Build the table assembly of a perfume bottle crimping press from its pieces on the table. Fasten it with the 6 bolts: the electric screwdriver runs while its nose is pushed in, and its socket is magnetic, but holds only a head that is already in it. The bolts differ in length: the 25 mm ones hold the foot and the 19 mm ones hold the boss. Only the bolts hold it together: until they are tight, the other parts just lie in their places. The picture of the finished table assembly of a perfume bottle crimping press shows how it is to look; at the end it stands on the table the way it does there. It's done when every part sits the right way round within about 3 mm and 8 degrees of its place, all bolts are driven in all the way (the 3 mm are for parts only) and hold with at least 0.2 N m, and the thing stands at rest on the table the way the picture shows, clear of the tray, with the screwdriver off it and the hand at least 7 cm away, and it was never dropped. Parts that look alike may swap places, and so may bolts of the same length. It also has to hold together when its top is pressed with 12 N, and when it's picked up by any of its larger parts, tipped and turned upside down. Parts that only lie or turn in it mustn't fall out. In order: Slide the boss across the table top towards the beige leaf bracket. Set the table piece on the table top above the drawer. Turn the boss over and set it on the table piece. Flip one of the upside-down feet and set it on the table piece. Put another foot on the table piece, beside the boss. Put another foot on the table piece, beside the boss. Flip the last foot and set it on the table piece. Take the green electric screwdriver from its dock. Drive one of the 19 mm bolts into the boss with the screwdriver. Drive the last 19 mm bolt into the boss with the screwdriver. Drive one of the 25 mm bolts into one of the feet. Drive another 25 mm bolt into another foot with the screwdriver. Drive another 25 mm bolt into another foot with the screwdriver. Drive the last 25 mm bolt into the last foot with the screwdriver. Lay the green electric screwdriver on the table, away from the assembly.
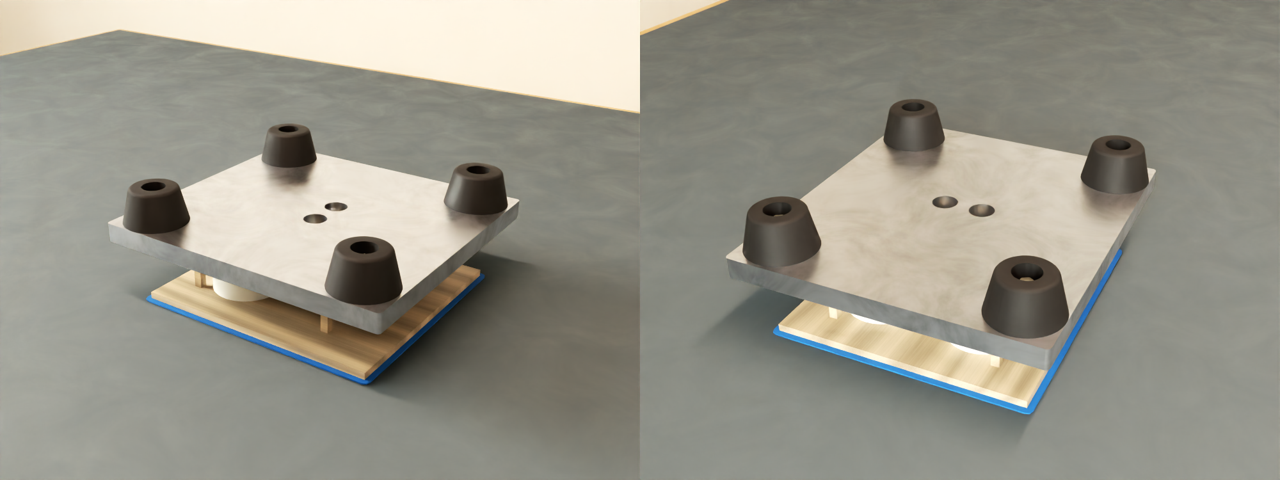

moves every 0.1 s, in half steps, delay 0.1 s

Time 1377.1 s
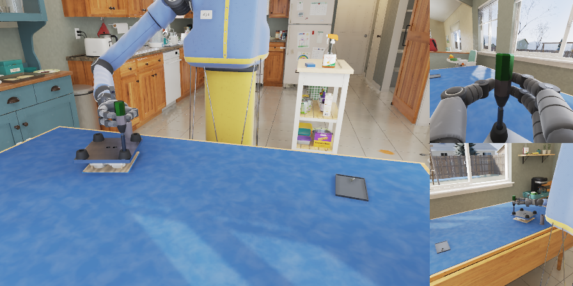C522 R418581501548500412412499452025t500478674i515526679m485526678e343564680

hold
Ri500471488m500474490
R502504504i500472489
Rm500475491
hold
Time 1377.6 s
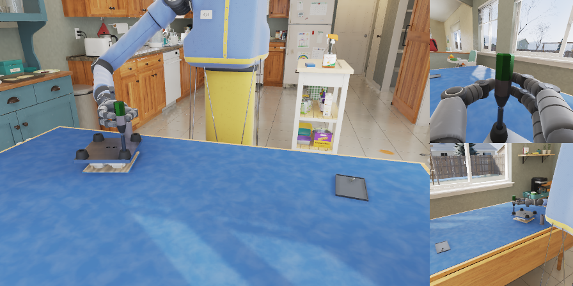C522 R418581501548500413413499452025t500478674i515526679m485526679e343564680

R502504501
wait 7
R503496502
R502484504
R502474504
R503464502
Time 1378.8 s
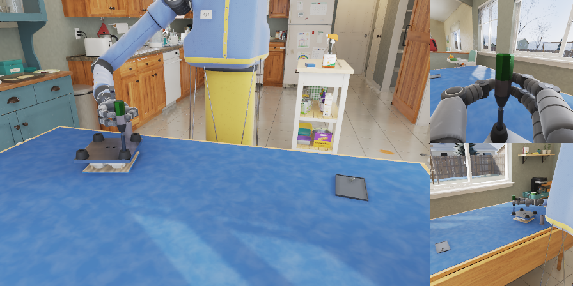C522 R418580501548501412412499452025t500478674i515526679m485526679e342564681

R503452502
R502446501
R502458501e486480495
R502480501
hold
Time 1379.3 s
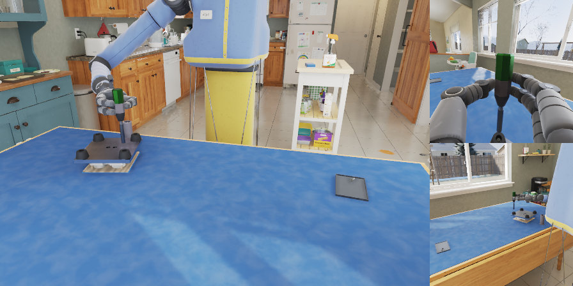C522 R418569501548501412412499452025t500478674i515526679m485526679e339560680

hold
hold
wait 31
Rm500475490
hold
hold
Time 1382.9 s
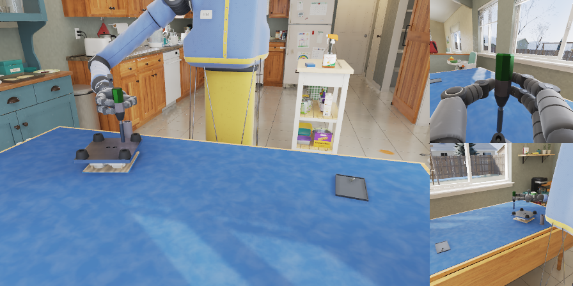C522 R418569501548500412412499452025t500478674i515526679m485526678e339560680

hold
Rm500476491
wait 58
R502494501
R502486501
R503470499e500474500
R504454501e501456498
R503442502e502442501
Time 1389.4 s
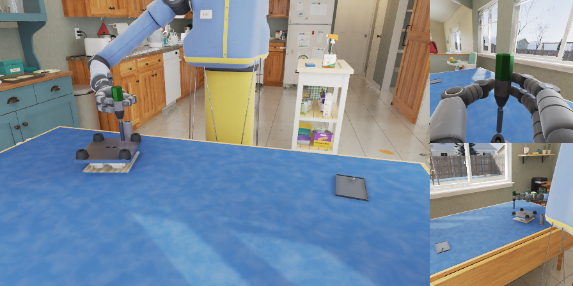C522 R418565501548500412412499452025t500478674i515526679m485526678e339555680

R505442503e503438502
R502436501e504436501
R502440501e508438503
R502448501e509444504
R503462502e512454504
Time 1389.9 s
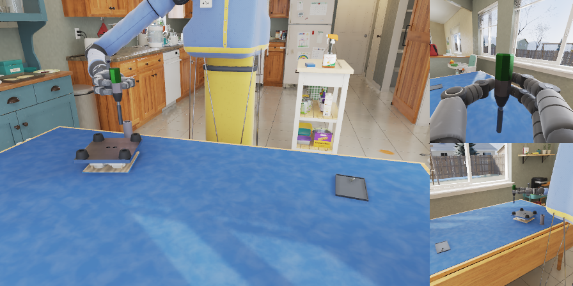C522 R418550501548500412412499452025t500478674i515526679m485526678e338541679

R503478502e512472504
hold
hold
hold
hold
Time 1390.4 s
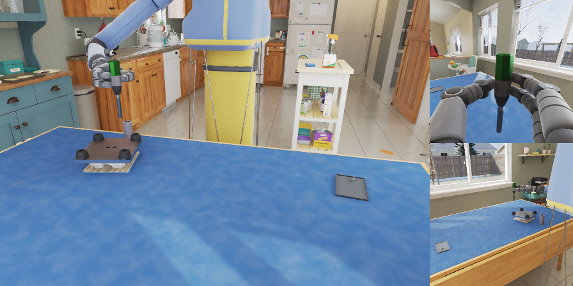C522 R418547501548501412412499452025t500478674i515526679m485526678e339538680

hold
hold
hold
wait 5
B500503500
B500511500
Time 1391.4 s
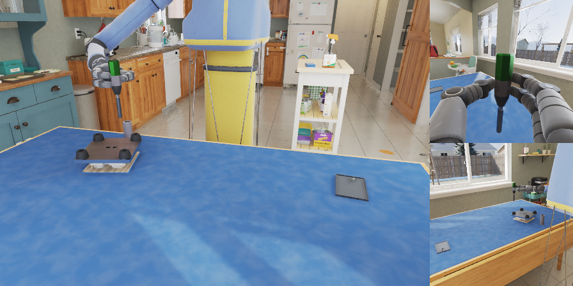C522 R418547501548500412412499452025t500478674i515526679m485526678e340537680

B501520500
B501529500
B501537500
R504496501 B501545500
B502552499
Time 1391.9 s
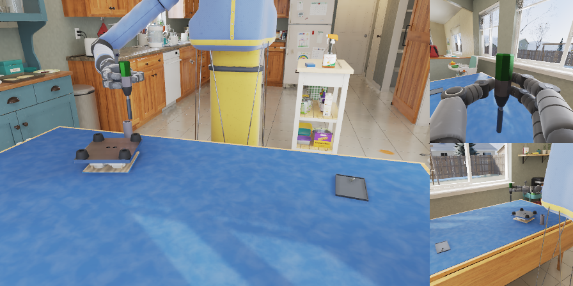C522 R432547496548500412413499452025t500478674i515526679m485526678e356538674

B502558499
B502563500
B502567500
B502569500
Ri500473489 B502570500
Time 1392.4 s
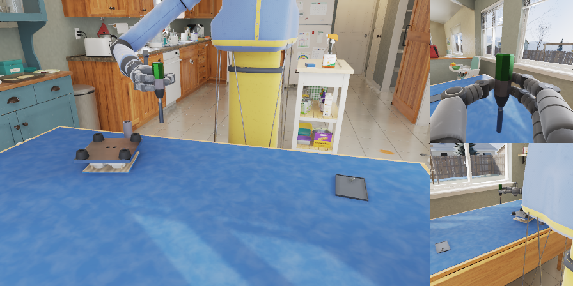C522 R463547486548501412412499452025t500478674i515526679m485526678e388538664

B502570500
B502569500
R502496501 B502567500
B501563499
B501558499
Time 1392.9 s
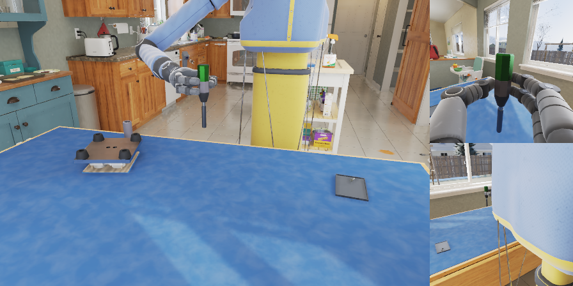C522 R498547474548501412412499452025t500478675i515526678m485525678e422537653

B502552500
B502545500
B501538500
B500529500
B500520500
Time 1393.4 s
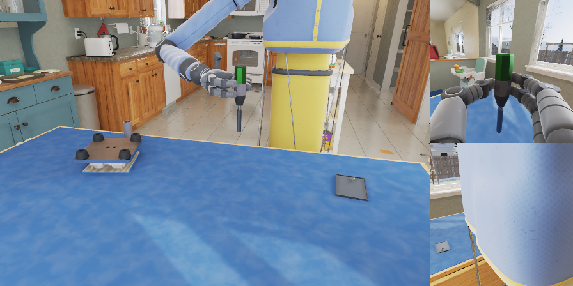C522 R521547466548501412412499452025t500478675i515526678m485525678e444537646

B500511500
hold
hold
hold
hold
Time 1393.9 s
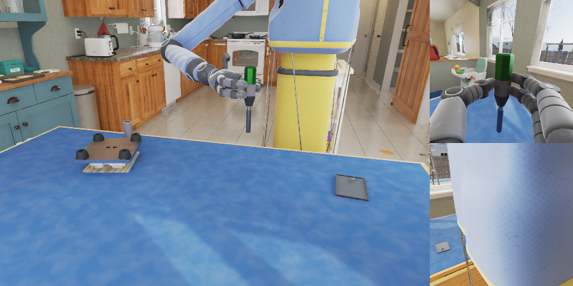C522 R525547465548500412412499452025t500478675i515526678m485525678e447537645

hold
hold
hold
hold
hold
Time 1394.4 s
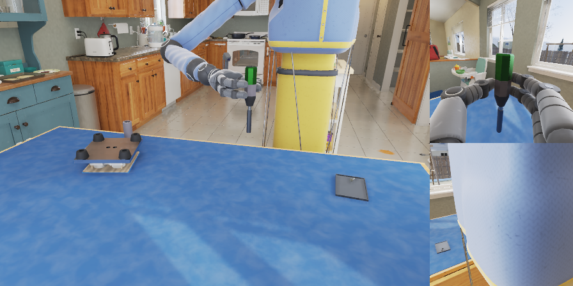C522 R525547465548500412412499452025t500478675i515526678m485525678e447537644

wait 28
Ri500474490
hold
hold
hold
hold
hold
hold
hold
R504498501499498504500
R512504501497494515500
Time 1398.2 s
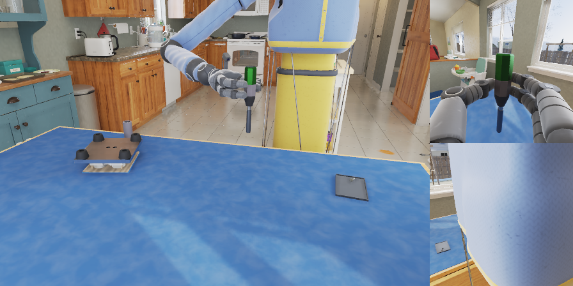C522 R525547465548501412412499452025t500478675i515526679m485525678e446537644

R518510498493490527500
R524518497490486539500
R528522495488482545500
R529522496489480548500
R528522495487478547500
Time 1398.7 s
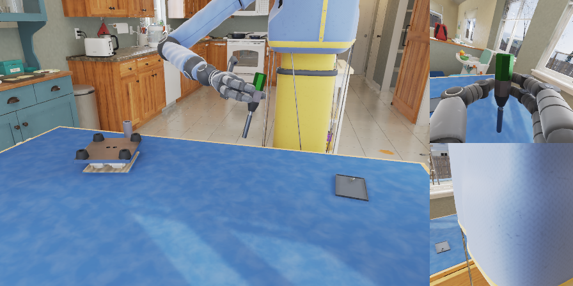C522 R531553464557510418424468443025t500478675i515526678m485525678e443531637

R528520495486476549500
R528518495484476547500e485460451
R526518494484476545500
R525520495485474543500
R527518497483472542500
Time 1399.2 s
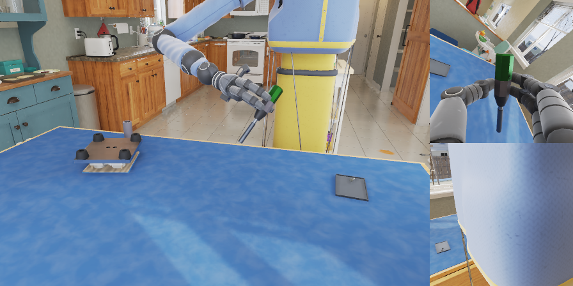C522 R538560463565525429458433438025t500478675i515526678m485525678e441523625

R528516495482470544500
R525516495480470542500
R525514495482470541500
R525516495482470541500
R527514497480468540500
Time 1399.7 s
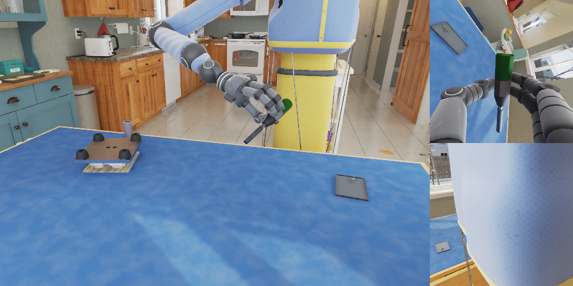C522 R544566461571540441504415447025t500478675i515525678m485525678e441514611

R527516497479466537500e506460441
R524516497479466537500
R525516495479466537500
R525518495479466537500
R525516495481464535500
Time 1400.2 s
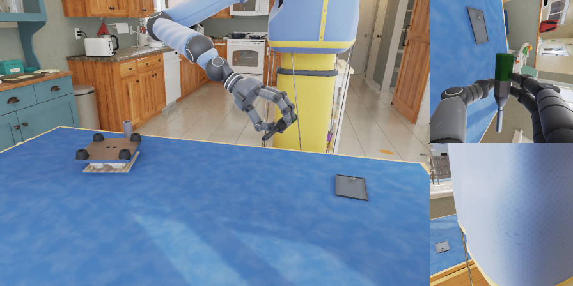C522 R550573460571554454547416473025t500478675i515526678m485525678e443505596

R527514497481464535500
R524514497479464534500
R524514497480462532500
R522516496480462532500
R526516494480462532500e530458436
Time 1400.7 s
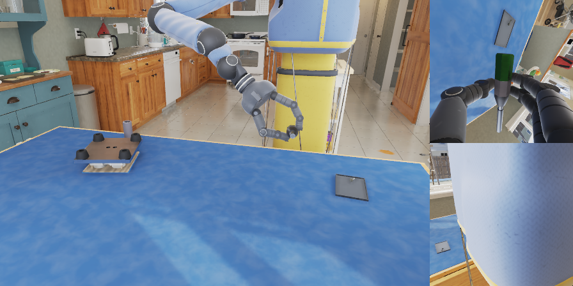C522 R556578459566567466573433510025t500478675i515526678m485525678e449496581

R525514495482460534500
R523512494483460532500
R524514497481460531500
R526514498481460531500
R524514497484460530500
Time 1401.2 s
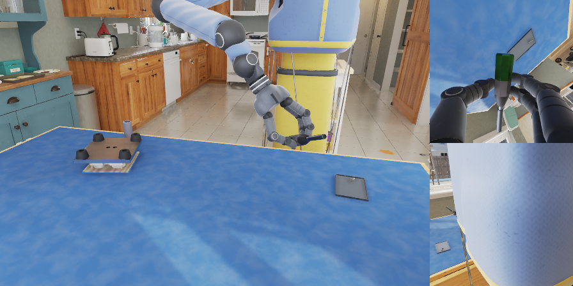C522 R562584458556579476577461550025t500478675i515526678m485525678e457486566

R522514496484458530500
R524514497484458530500e547458442
R524512497484458530500
R526512498487458530500
R526514498487456530500
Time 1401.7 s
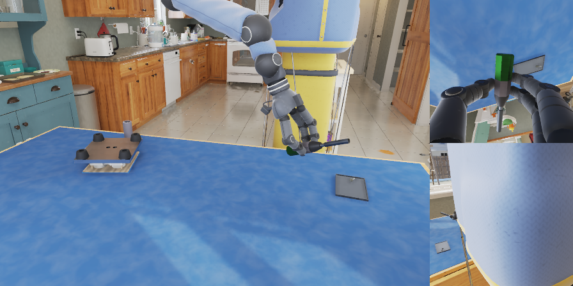C522 R567589456541590482558490581025t500478675i515526678m485525678e470475551

R527514497487456530500
R526514498490458529500
R526514498490458529500
R526514498491456530500e574466449
R526514498493456532500
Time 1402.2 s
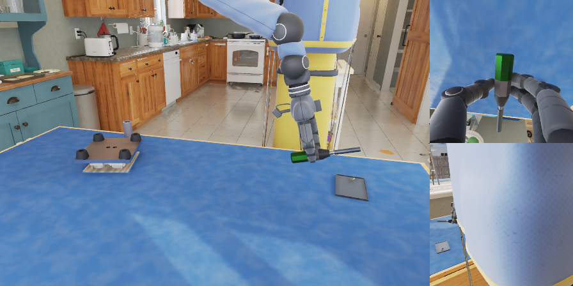C522 R573595455522596485520511597025t500478675i515526678m485525678e486466538

R528514498493456532500
R527516499494456530500
R526514501496456531500
R527514499497458532500
R528516498497458532500e602482461
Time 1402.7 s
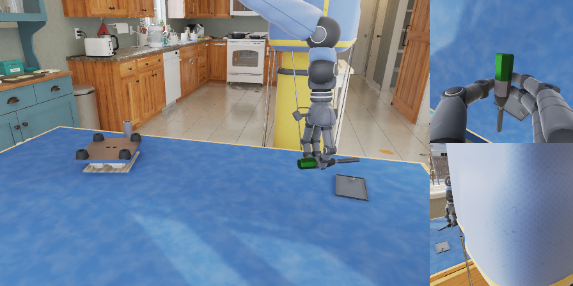C522 R579600455501599484475515596025t500478675i515526678m485525678e509459526

R527516499499458533500
R527516499499458533500e591510473
R526520501500460532500e577532480
R520526502499466526500
R513528499500480514500
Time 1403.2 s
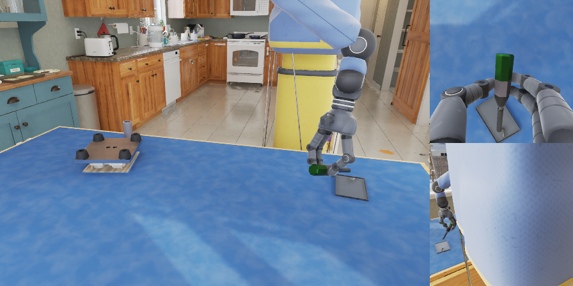C522 R585607454479596480438503578025t500478675i515525678m485525678e531461520

R507530500500494507500
R502520504501500503500
hold
R502494501
hold
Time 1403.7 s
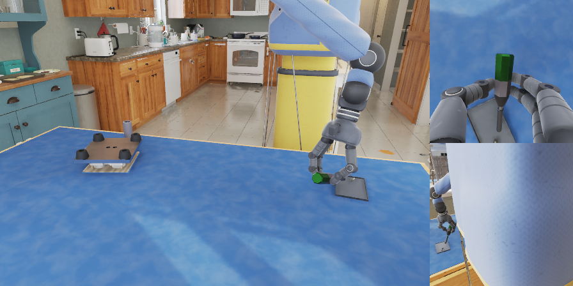C522 R585612453476595478433500574025t500478675i515525678m485525678e535464519

R503496502
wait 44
Rt500529486
hold
hold
hold
hold
hold
hold
hold
R503496502
R512500508
R523504513
R529506518
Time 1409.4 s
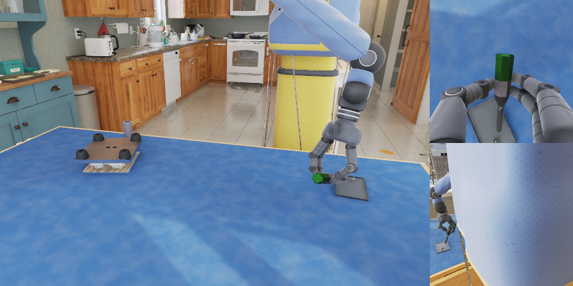C522 R587613454476595478433500574025t500478675i515526678m485525678e536465519

R531506519
R526508518501500498500
R523508516
R515504513
R510500510
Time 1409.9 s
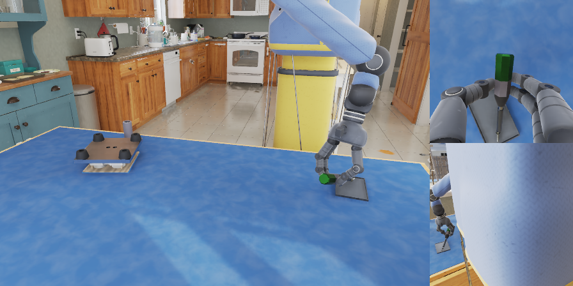C522 R593616459476595479433500574025t500478675i515526678m485525678e539468519

R507498505
R507500505
R508500506
R507502507
R507502507
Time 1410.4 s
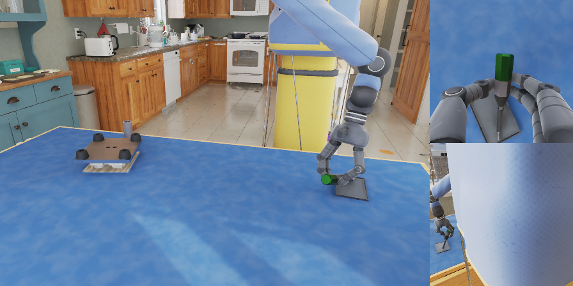C522 R595617460476595479433500575025t500478675i515526678m485525678e540469519

R505502506
R503502502501502498500
R502502501502502497500
R501502503503500495500
R501504503e485522504
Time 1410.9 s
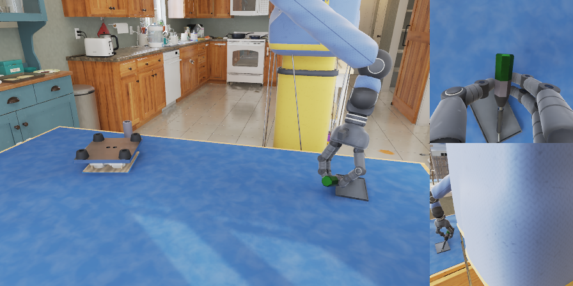C522 R596618460478596480434500575025t500478675i515526679m485525678e539470519

R502502501501500498500
hold
hold
R502496501
hold
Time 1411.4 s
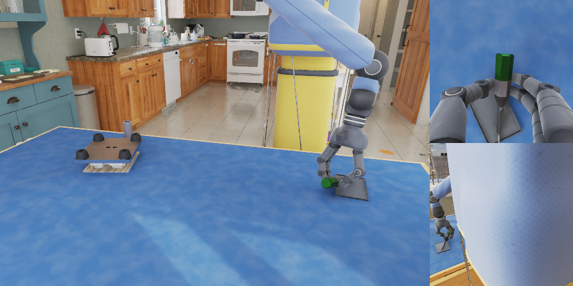C522 R596619460480596482434500575025t500478675i515526679m485525678e537472519

hold
hold
hold
Rm500477492
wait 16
R502498501501500498500
R500502500505500496500
R500504500505500496500
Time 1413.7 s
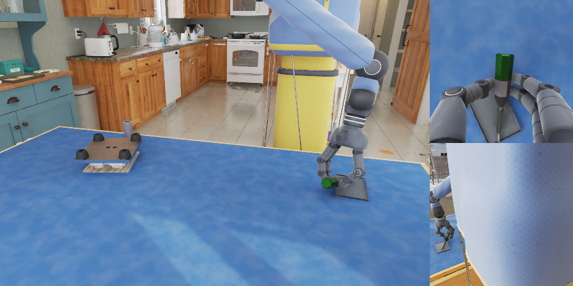C522 R596619460481597482434500575025t500478675i515526679m485525678e536473520

R500504500503500495500
R500504500503500495500
R501504503503500495500
R505502503503500495500
R505498503
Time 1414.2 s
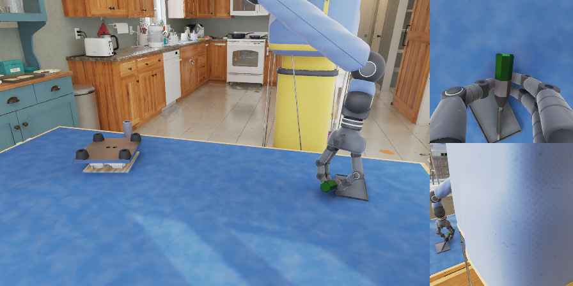C522 R595622460485598487434500575025t500478675i515526679m485525678e533475520

R505482503499500502500
R504464505495500507500
R499454509490500510500
R490452515489500512500
R476458525493500510500
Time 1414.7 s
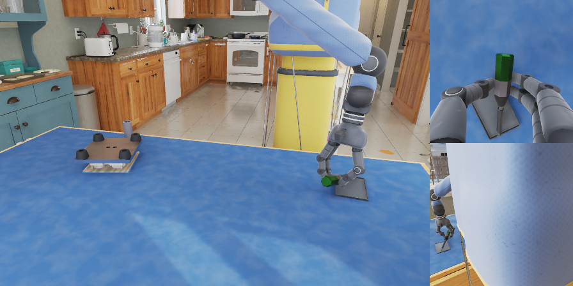C522 R595615462481597482434501575025t500478675i515526678m485525678e533468520

R464468531495500507500
R462474527497500505500
R470478523
R484484513501500503500
hold
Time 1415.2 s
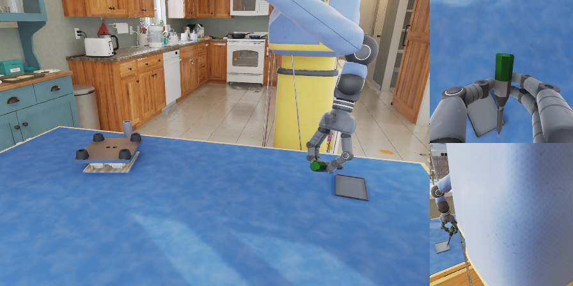C522 R586608468477595479434501575025t500478675i515526678m485525678e526462521

hold
hold
hold
hold
hold
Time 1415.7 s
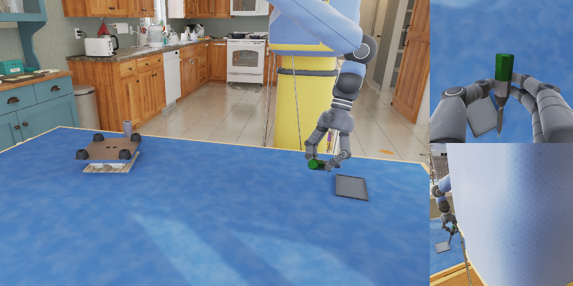C522 R586608468476595479434500575025t500478675i515526678m485525678e526462521

hold
hold
hold
hold
hold
hold
hold
hold
hold
hold
hold
hold
hold
hold
Ri500475491
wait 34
R502486501
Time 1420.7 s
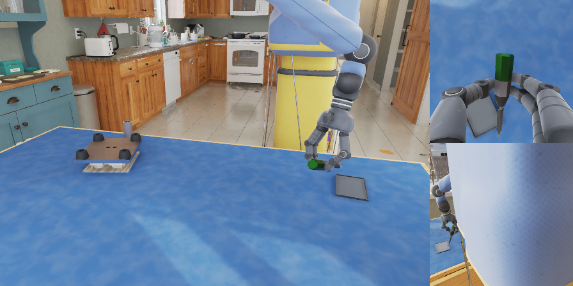C522 R586608468476595479434500575025t500478675i515526679m485525678e526462521

R502472501
R503474502
R505486503
hold
R502496501
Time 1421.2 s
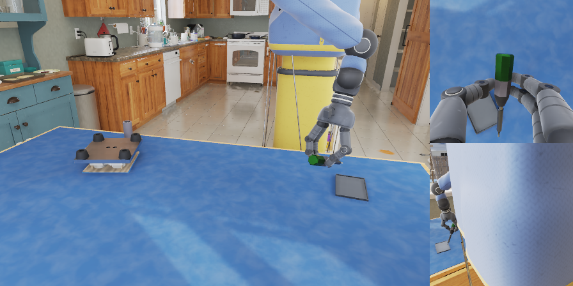C522 R586604468476595479434500575025t500478675i515526679m485525678e526460521

hold
hold
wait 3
B500495500
B500488500
B500481500
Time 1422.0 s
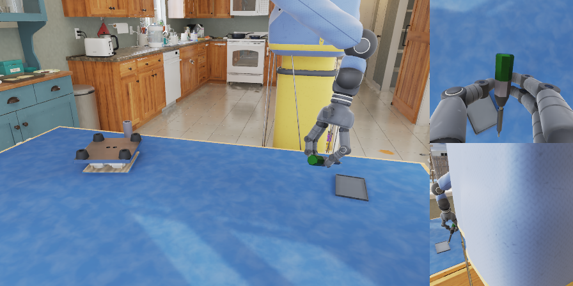C522 R584604468476595479434500575025t500478675i515526679m485525678e523460522

B500474500
B500466500
B499460501
B499455501
B500450500
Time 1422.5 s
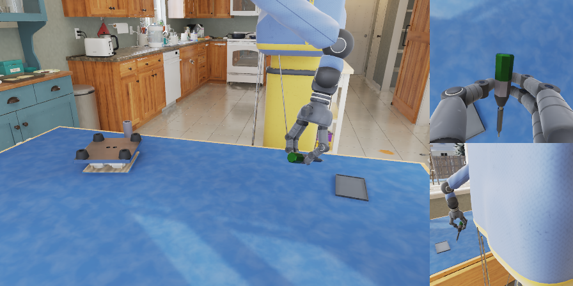C522 R566604474476595479434500575025t500478675i515526679m485525678e505460527

B500446500
B499442500
B499440500
B499439500
B499439500
